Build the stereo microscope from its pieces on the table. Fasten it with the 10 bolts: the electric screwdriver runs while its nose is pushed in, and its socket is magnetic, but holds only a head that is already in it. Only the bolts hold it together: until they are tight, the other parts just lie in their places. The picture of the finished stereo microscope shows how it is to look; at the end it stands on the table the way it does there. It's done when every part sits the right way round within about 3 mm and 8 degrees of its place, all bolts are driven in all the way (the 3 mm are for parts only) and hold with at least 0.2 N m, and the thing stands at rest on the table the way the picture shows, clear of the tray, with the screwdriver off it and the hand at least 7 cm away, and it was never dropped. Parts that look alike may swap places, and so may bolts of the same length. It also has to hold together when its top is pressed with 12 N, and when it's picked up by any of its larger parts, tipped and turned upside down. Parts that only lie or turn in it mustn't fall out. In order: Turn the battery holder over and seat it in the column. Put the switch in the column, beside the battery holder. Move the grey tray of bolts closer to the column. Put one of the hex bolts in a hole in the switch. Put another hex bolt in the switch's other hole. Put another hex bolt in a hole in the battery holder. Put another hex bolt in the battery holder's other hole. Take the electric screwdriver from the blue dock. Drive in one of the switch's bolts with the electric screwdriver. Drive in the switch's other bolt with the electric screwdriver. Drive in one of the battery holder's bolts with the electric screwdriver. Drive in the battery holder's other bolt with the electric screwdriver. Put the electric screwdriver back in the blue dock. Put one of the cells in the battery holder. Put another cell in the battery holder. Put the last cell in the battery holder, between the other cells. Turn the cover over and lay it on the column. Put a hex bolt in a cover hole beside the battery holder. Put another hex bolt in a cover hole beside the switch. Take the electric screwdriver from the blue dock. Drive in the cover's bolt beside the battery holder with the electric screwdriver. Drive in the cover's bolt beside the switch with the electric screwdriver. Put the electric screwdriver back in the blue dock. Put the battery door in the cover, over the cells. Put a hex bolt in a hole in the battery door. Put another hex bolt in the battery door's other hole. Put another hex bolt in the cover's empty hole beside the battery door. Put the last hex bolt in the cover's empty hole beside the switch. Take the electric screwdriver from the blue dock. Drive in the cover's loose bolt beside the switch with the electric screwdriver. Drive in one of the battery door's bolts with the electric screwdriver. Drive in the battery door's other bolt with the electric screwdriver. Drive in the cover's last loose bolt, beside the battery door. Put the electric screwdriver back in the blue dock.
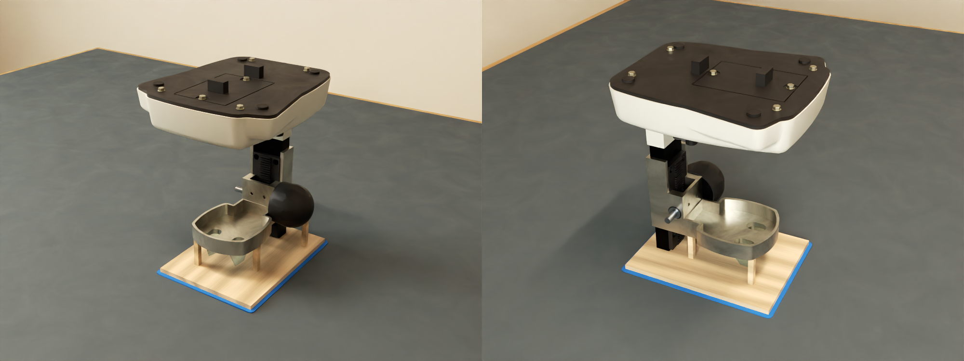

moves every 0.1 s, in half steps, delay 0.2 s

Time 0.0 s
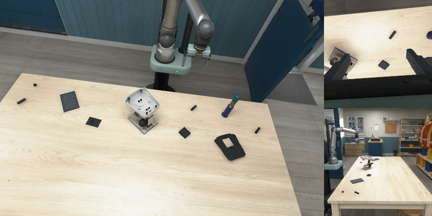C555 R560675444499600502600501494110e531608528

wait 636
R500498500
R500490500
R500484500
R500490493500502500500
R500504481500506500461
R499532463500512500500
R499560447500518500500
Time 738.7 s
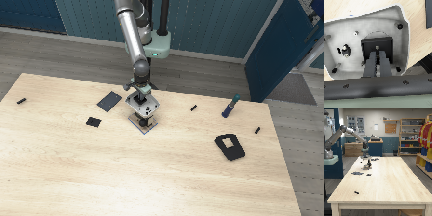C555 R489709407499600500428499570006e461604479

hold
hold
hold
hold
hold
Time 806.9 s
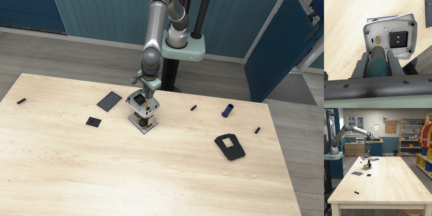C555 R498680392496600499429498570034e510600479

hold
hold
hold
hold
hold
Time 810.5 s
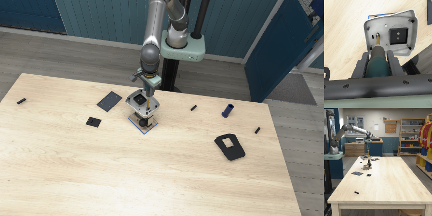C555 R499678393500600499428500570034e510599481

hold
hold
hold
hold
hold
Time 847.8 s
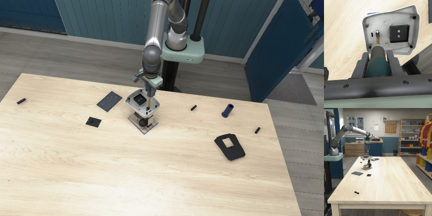C555 R501681395499600499428500570034e512601483

R500512500
R500512500
R500514500
hold
hold
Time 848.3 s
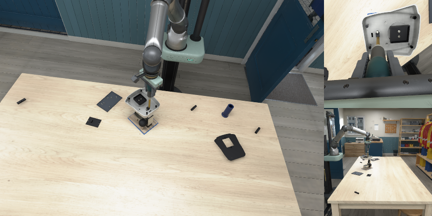C555 R501681395499600499428500570034e512601483

R499516498
hold
hold
R500514500
hold
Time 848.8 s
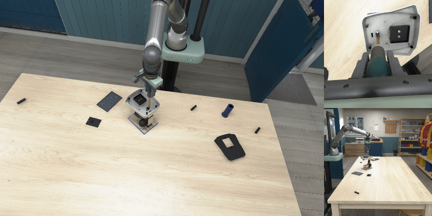C555 R501681395499600499428500570034e512602482

hold
R500516500
hold
R500514500
hold
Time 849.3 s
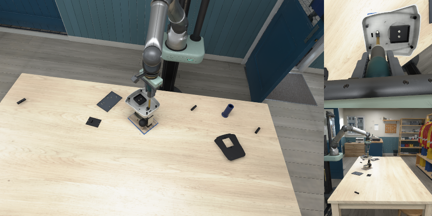C555 R501681395499600499428500570034e512601483

hold
hold
hold
hold
R499514498
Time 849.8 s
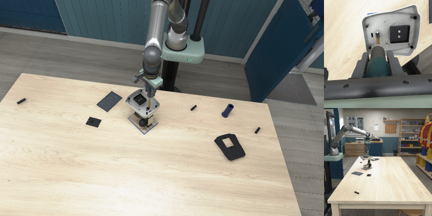C555 R501682395499600499428500570034e512601483

hold
hold
R500514500
hold
hold
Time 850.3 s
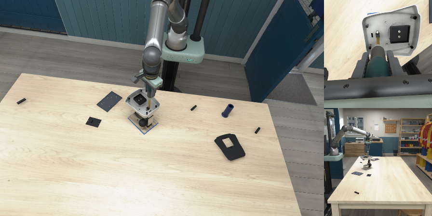C555 R501682395499600499428500570034e512602482

hold
R500516500
hold
hold
R500514500
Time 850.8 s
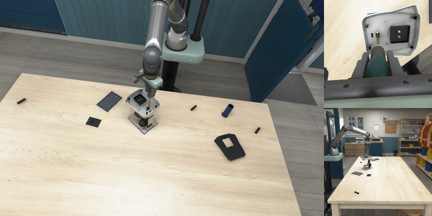C555 R501682395499600499428500570034e512602483

hold
hold
hold
R500516500
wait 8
R500514500
R500512500
R500506500
R498496501
R500486500
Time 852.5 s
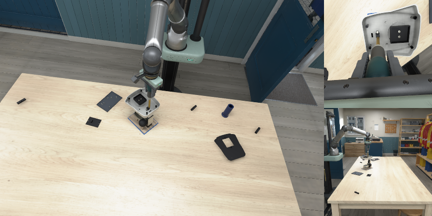C555 R501682395499600499428500570034e512601483

R498476501
R498458504
R492456514
R476470533
R462486553
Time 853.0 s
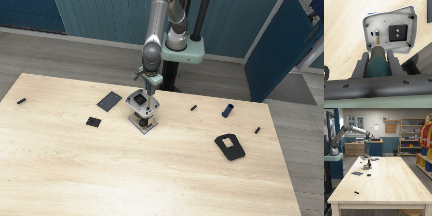C555 R501676396499600499428500570034e512600484

R458500558
R464508549500500500500
R480514528
R493514511
R499510503500500500500
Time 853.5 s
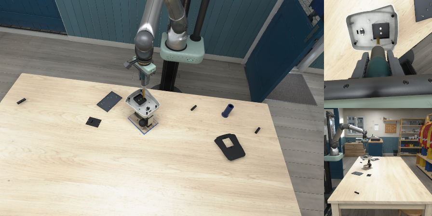C555 R491674409499600499428501570034e511593495

hold
hold
hold
hold
hold
